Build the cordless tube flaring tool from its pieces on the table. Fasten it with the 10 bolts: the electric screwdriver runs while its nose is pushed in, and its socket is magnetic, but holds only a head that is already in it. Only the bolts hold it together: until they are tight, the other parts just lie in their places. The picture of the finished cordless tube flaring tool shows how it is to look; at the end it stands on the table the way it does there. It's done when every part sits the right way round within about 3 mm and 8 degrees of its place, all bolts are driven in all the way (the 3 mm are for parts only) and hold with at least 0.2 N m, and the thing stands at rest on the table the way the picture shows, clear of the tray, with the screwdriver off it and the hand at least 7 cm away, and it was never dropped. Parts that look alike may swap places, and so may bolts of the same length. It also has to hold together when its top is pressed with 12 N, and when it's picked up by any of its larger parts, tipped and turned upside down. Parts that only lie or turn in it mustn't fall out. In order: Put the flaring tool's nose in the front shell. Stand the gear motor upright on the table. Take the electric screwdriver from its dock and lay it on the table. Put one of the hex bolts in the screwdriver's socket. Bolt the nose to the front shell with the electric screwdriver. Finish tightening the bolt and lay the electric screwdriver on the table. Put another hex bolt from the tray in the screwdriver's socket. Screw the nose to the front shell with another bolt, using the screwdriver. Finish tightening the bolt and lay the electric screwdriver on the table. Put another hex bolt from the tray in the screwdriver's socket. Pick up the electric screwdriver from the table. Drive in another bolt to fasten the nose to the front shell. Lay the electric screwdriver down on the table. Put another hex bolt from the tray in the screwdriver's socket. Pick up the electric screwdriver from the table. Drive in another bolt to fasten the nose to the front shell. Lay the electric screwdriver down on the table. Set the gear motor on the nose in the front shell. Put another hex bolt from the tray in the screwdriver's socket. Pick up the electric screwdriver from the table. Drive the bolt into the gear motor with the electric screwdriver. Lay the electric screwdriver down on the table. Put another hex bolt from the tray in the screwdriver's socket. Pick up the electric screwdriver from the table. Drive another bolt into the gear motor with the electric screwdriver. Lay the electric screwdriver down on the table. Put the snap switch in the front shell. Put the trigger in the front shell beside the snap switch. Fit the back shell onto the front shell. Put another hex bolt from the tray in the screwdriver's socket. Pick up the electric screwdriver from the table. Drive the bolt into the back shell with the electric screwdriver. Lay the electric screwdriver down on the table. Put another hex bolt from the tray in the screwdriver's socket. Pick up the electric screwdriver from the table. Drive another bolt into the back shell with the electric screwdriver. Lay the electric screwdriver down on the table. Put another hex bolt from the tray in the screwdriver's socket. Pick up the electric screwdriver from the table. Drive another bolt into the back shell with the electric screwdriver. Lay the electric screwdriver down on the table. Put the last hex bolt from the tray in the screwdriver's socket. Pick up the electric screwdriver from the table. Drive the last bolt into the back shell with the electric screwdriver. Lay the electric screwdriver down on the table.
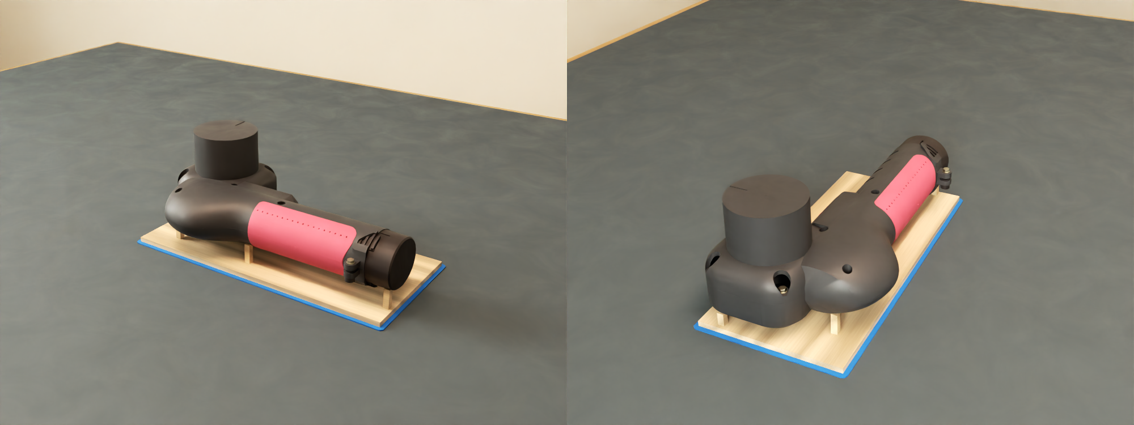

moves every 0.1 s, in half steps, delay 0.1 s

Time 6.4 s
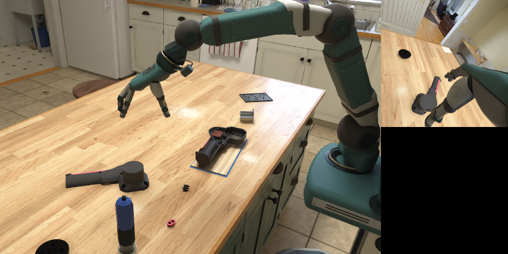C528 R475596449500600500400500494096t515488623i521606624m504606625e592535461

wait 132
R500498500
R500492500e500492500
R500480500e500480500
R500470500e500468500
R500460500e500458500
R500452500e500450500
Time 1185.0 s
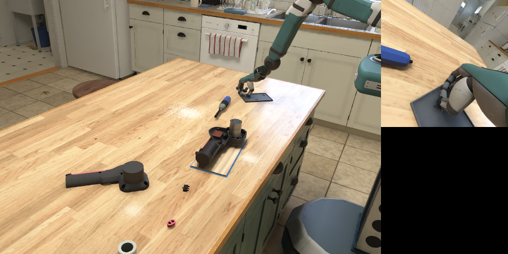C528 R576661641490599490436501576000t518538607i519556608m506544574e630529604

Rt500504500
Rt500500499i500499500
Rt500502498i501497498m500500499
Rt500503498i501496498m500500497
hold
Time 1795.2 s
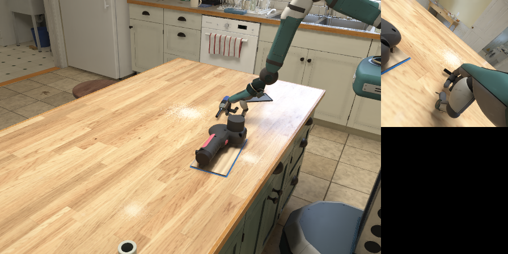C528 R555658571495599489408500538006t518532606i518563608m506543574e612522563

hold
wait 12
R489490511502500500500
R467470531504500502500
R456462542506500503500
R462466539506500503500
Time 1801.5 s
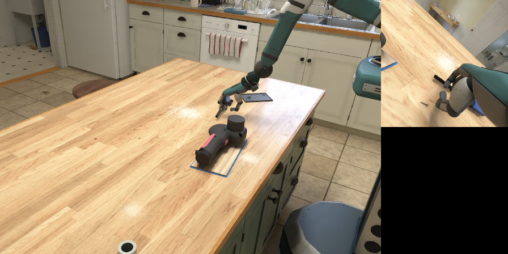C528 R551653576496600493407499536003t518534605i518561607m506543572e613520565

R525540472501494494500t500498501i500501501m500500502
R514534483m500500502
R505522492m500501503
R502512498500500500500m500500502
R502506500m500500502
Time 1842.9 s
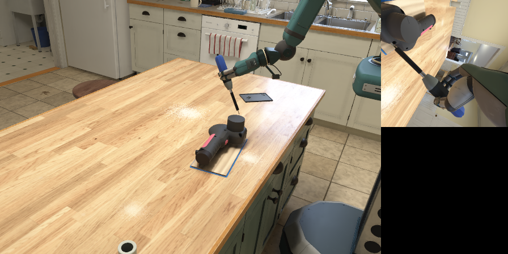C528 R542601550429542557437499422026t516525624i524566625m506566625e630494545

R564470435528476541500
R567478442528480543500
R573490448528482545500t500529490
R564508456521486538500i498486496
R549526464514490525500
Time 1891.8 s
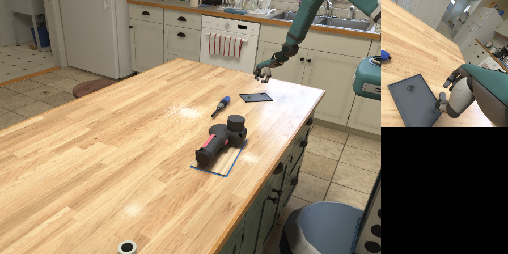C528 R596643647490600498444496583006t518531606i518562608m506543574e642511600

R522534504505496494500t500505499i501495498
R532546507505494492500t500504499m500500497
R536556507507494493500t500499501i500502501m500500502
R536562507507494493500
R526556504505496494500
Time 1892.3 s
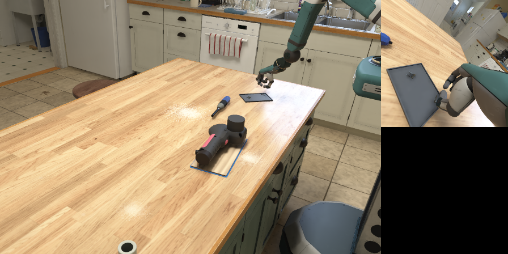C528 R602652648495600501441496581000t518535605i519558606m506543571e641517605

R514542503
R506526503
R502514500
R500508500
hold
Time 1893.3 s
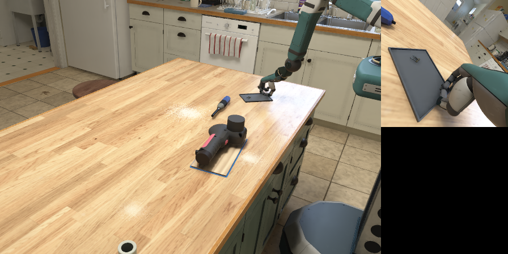C528 R605661649498600503440496580000t518538605i519556608m506543574e640525609

Rt499501501i500496500
R500506498i501495500
Rt500503501
hold
Rt500504500
Rt500501499i500498499
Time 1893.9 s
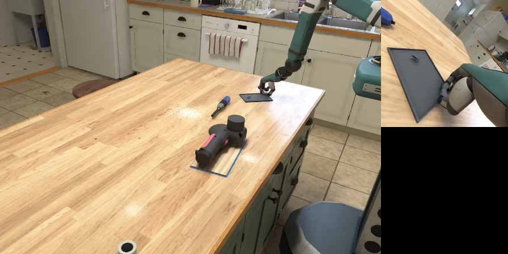C528 R605661649497600504440495580000t518541607i519553608m506543574e640525609

Rt500502498i501495498m500501498
Rt500503497i501494497m500500497
Rm500500497
Rt500504498m500500497
Rm500500497
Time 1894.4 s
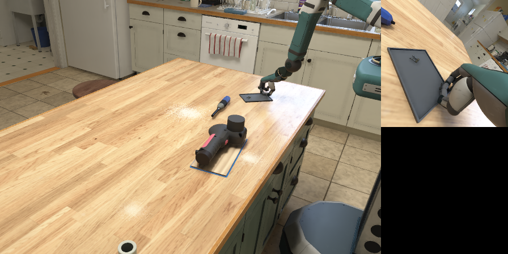C528 R605661649497600504440495580000t518541606i520552608m506543570e640525609

Rm500500497
Rm500500497
Rm500500497
Rm500500497
Rm500500497
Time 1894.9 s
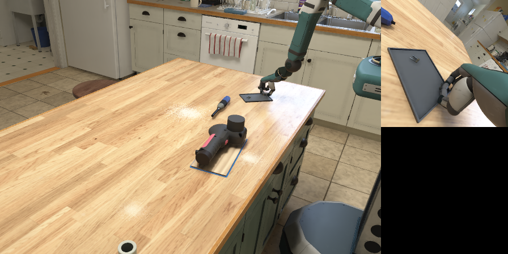C528 R605661649497600504440495580000t518541606i520552608m506544566e640525609

Rm500501498
R500504498m500501498
Rm500501499
R500502498m500501499
R502498500
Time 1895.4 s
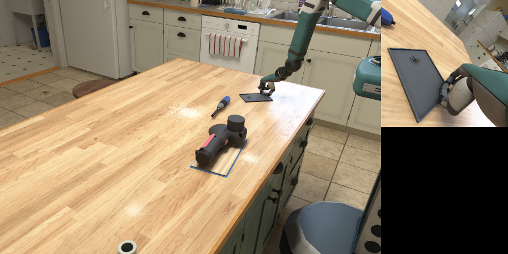C528 R605661649497600503440496580000t518541606i520551608m506545563e640525609

R502494500
R500488500
R500484500
R500486502
hold
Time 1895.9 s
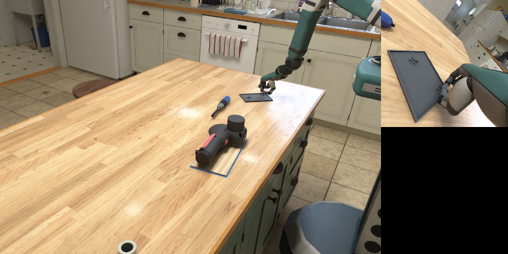C528 R605659649498600503440496580000t518541606i520551608m506545563e641523608

R500500500
hold
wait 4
R496494500
R484474497498502504500t500501499i500500499m500499503
R472452494495504506500t500495500i499507499m500499506
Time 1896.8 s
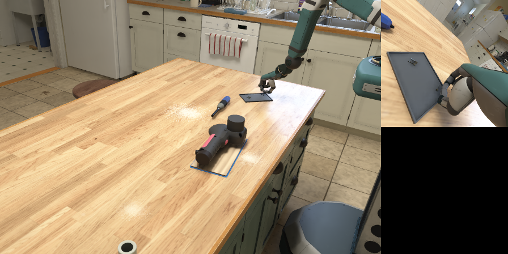C528 R604657648497600502440496580000t518541606i520551608m506545563e641521607

R464440493493506507500t500491501i499511500m500499510
R464442493493506507500t500491501i499510501m500499509
R468454493495504508500i499506501
R476468494495504506500i499502500
R486484495
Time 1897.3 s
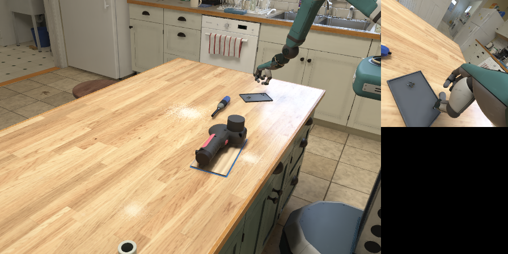C528 R596645647491600499444496583006t518532607i518563608m506543574e641512601

hold
hold
R500500500
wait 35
Rt500496500i500503500
R494506495500498500500t499495501i499505500
R485514491500494500500t499496500
R475526486500492498500
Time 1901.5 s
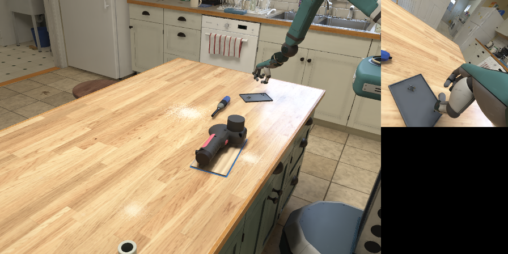C528 R594644646491600498444497582012t517528607i517566608m506543574e640512600

R467534483500490498500
R464538481500490498500
R462538480500490498500
R464540481500490498500
R466542481500492498500
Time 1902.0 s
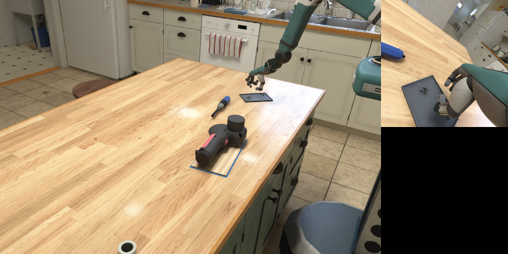C528 R586653641493600497437498577014t517527607i517568608m506543574e633521600

R475538488500494500500
R487530493
R496518498
R498510500
R498504504
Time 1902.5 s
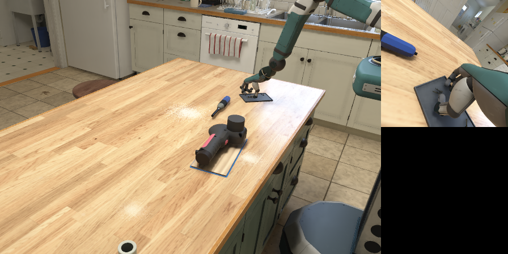C528 R582661639494600497434498575014t517527607i517568608m506543574e630527600

R495500508
R491498515
R484498519
R484494517
R487486511
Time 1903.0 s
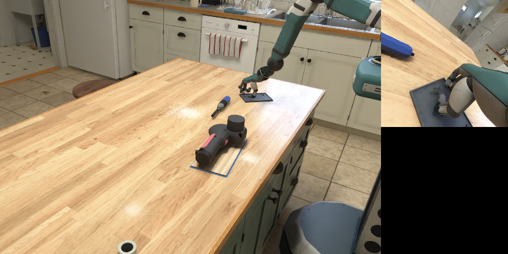C528 R579661642494600497434498575013t517527607i517568608m506543574e630528601

R493482505
R498484502
R500490500
hold
hold
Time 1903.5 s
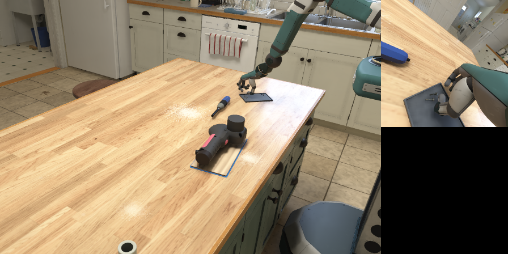C528 R578658643494600497434498575014t517527607i517568608m506543574e630526600

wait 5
R506496503500502500500t500503500i500499500
R518486504500504500500t501507498i501494498m500500498
R532474505500506502500t501513495i502488495m500500497
R542462504500508502500t502518491i503483491m500500497
R550452504500510502500t502514494i503487494m500500497
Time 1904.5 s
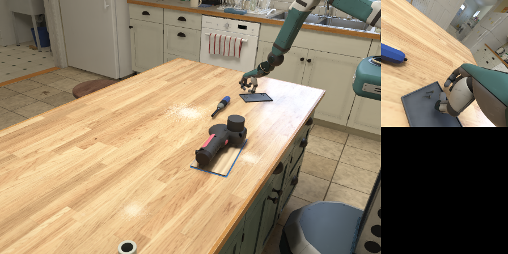C528 R581655644493600497436498577004t518533605i518562606m506543573e632523601

R554446505500510502500t501507498i501494498m500500497
R554452505500510502500t499490504i498508506m500500502
R546472506500510502500t499489504m500500505
R532490505i498508504m500500502
R516498503m500500502
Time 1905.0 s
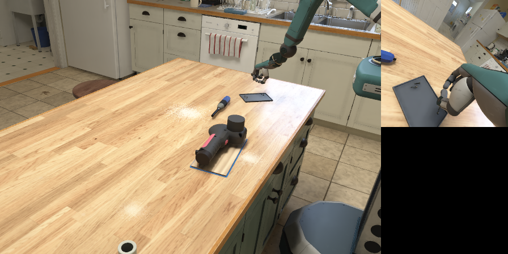C528 R594643645490599498444496582003t518534605i518561607m506543573e641511600

hold
hold
hold
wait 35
R500502500500502502500
R496506496497508506500
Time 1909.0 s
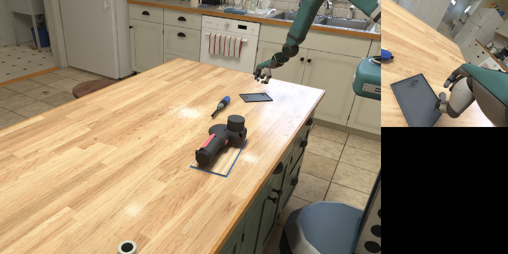C528 R596643645490600498444496583006t517531606i518563608m506543574e641510600

R493512491495512512500
R485518485494518520500
R482522480494522526500
R482526480492524527500
R482526482491524529500
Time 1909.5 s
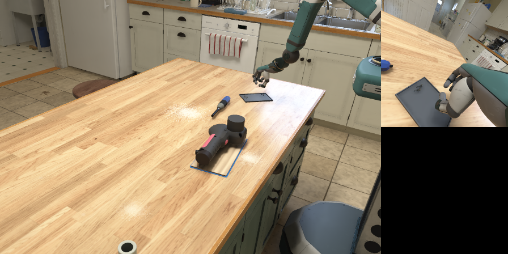C528 R592647642475597496457493590006t517531606i518563608m506543574e639514601

R480526482489524529500
R480526480489522529500
R480526480489520529500
R480528482489520529500
R479532484487518529500
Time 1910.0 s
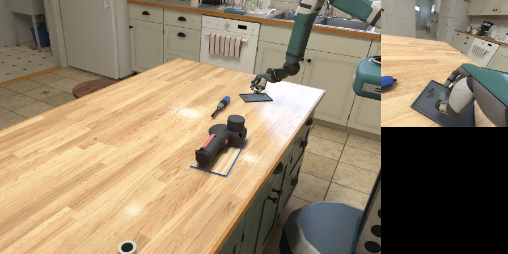C528 R585654637447585494480494598006t517531606i518563608m506543574e632526602

R483536484488516525500
R489532491493510515500
R494526497
R498516502
R500510500
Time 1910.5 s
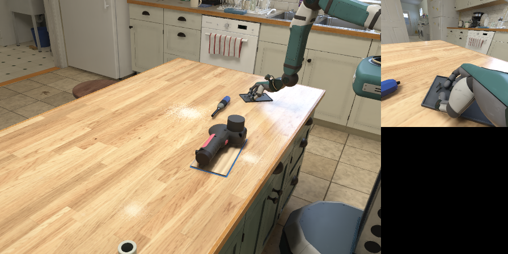C528 R582661635437578494488498599006t518531606i518563608m506543574e629536603

R500506500500500500500
R500506500t499499501
Rt499504501i501495500
hold
Rt499504500
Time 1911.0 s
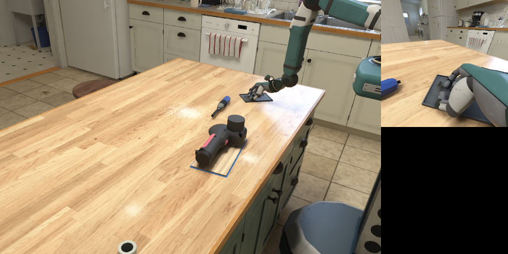C528 R582661635437577494488498599004t519533606i518560608m506543574e628536603

Rt499503500i500495500
hold
Rt498502500i500495500
Rt498496500i500495500
Rt498499499i500499499
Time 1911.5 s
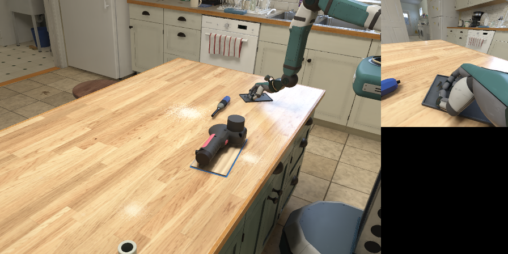C528 R582661635437577494488498599000t519537606i519554608m507543574e628536603

Rt499502498i500497498m500500498
Rt499504499m500500497
Ri500497499m500500497
Rm500500497
Rt499502499i500497499m500500497
Rt499503499m500500497
Rm500500497
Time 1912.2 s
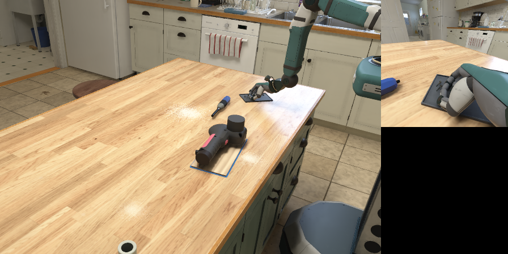C528 R582662635437577494488498599000t519539605i519550606m507543568e628536603

Rm500500497
Rm500500497
Rm500500497
R500500500
Rm500501498
Ri501497499
Rt500503499m500501499
Rm500501499
Rt500504499
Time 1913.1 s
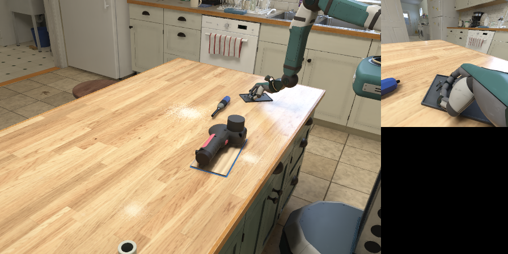C528 R582662635437578494488498599000t518539605i520550607m507544563e628536603

hold
R502502502
Ri500496498
hold
hold
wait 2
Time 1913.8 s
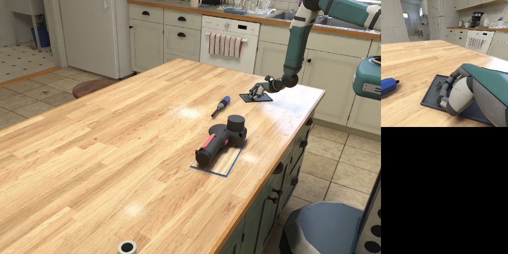C528 R582662635437578494488498599000t519539606i520550607m507545562e629536603

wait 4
R500500500
R500496500
R500494500
R500490498t500504498
R500486500
R500482500
R500488502
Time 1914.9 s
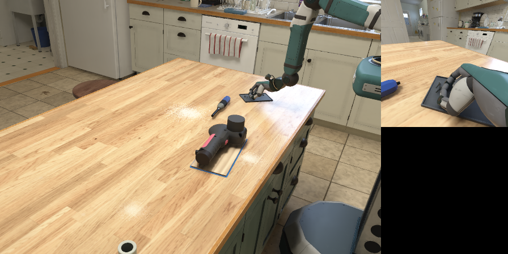C528 R582660635437578494488498599000t518539606i520550607m507545562e629534603

hold
R500500500
hold
hold
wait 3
R503494506502498496500t500503499i500498499m500500501
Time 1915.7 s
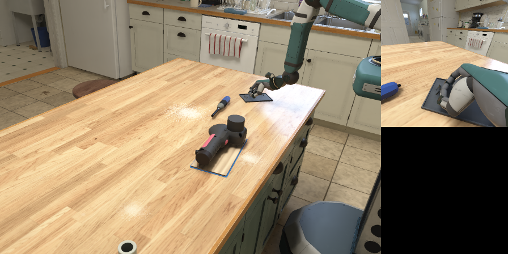C528 R582658635437578494488498599000t518539606i520550607m507545562e629533602

R513482515507494489500t500499500i500504500m500500504
R518468524512486475500t500494500i499510500m499499509
R522456526516474461500t500492501i499512500m499499507
R522450528518464451500
R522450528519460449500i499504501m500500502
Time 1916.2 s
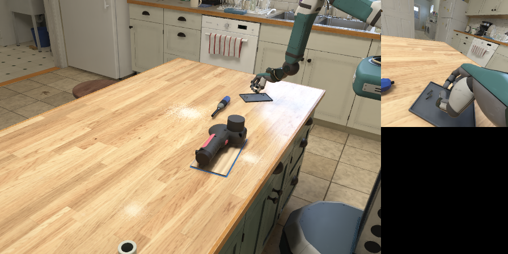C528 R587651640455589495474492596004t518533606i519560607m506544570e633524602

R520456528516460455500m500500502
R516464524511466463500m500500502
R514478519506476472500m500500502
R513492517503486484500m500500502
R511500513503494492500
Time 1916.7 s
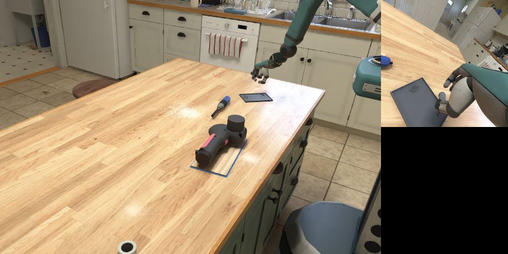C528 R593643646489599497445496583007t518531607i518563608m506544573e640511600

hold
R502500502
hold
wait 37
Rt500497505i499505507m500500505
Rt500485514i497519515m499504522
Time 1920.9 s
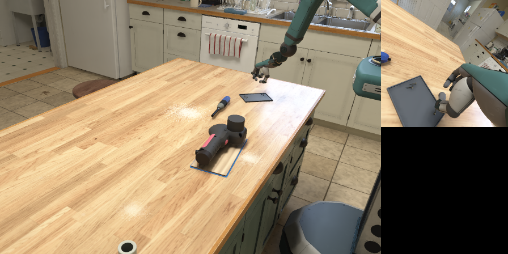C528 R594643647490599498444496583008t518530608i518564610m506543575e641511600

Rt499469517i500533516m498526544
Rt498464511i502533508m498549544
Rt499472503i504520502m499558528
Rt498485499i504510499m500534510
Ri503505499m500520500
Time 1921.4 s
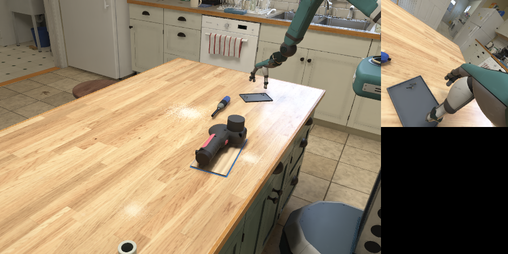C528 R594643647490599498444496583092t517491624i519602625m504595626e641511600

Rt499498499
hold
hold
R498494498500498498500
R491484489499494494500
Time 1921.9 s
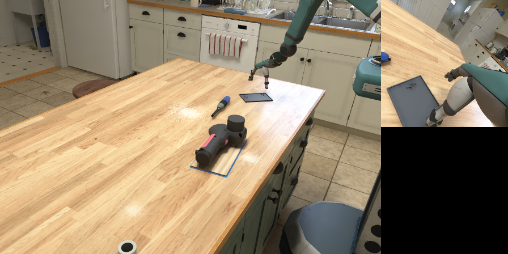C528 R594643647491600498443496582096t515488623i521606624m504607625e641511600

R483478482497486488500t500515502i500491501m500490500
R482486482492478477500t500516502i500488501m500488500
R481498486489470469500t500509501i500486500m500488500
R481506488487466465500t500505500i500495500m500495500
R483508490487466467500i500496500m500495500
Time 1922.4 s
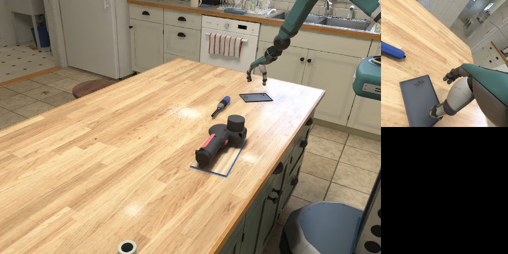C528 R590641643509599492431512571076t516501625i521592625m504594625e640509597

R481506488487466469500t500503500i500497500m500499500
R481504488485464469500t500509500i500493500m500497500
R479504490483464468500t500516500i500489500m500495500
R477506490483464470500t500499500i500501500m500498500
R475510490482462472500m500499500
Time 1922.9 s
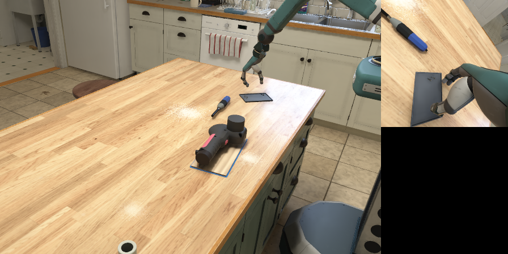C528 R587642641540590487420542543057t516513625i521583625m504589625e634515597

R477512490482464476500
R479516490486470481500
R483518488489478487500
R487520489495488493500
R491518491498494498500
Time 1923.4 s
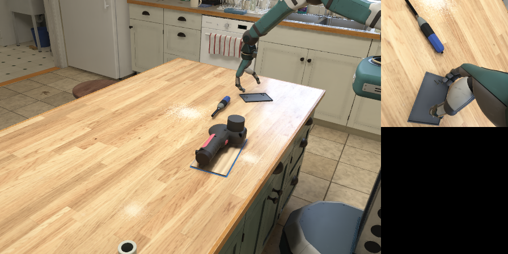C528 R582646638559580490421560514069t515505625i521589625m504589625e626530598

R494510495
R498502498500500500500
hold
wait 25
R500502500
R500508500
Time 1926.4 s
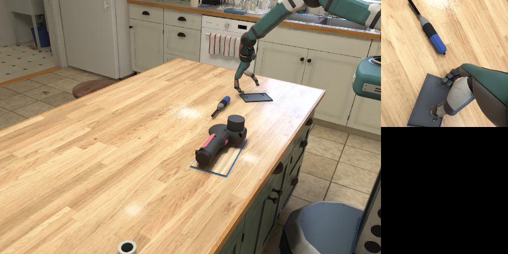C528 R581647637559580490421560513069t515505625i521589625m504589625e626532598

R502514500
R506518499
R512518499500502500500
R520512498
R522504496500502500500
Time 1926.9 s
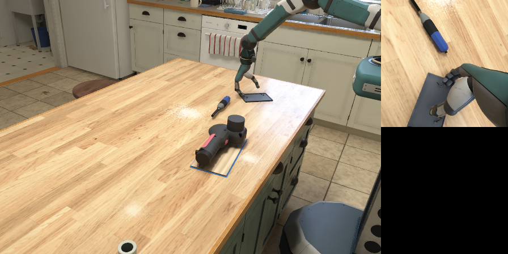C528 R582650637559580490421560514069t515505625i521589625m504589625e626533599

R518496496500502500500
R512488499500502500500
R506478503
R500476502
R500480500
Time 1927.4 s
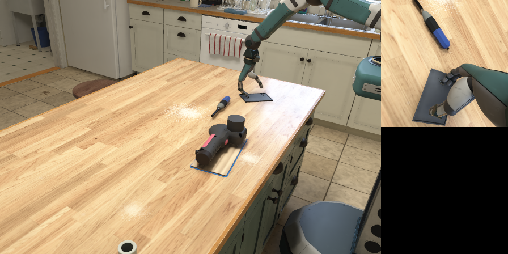C528 R586649637559580489422560515069t515505625i521589625m504589625e627529599

R500484498
R500488500
R500492500
hold
hold
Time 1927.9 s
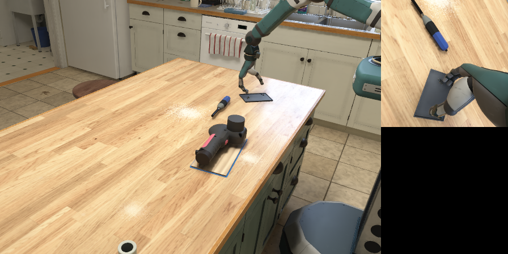C528 R586645636559580489422560515069t515505625i521589625m504589625e628526598

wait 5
Rt500498500i500502500m500497499
Rt500494500i498507500m500480493
Rt500488500i496512500m501463476
Rt500486499i495513499m502461462
Rt500489498i496509498m502476459
Rm501491473
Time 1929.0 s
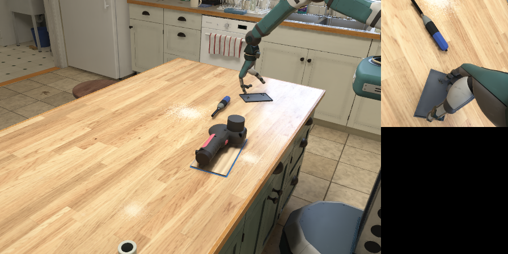C528 R586645636559580489422560515069t515491624i517603625m505548594e628526598

Rm500499489
Ri500503499m500499496
hold
hold
R502498502502502502500t500513502i500491501
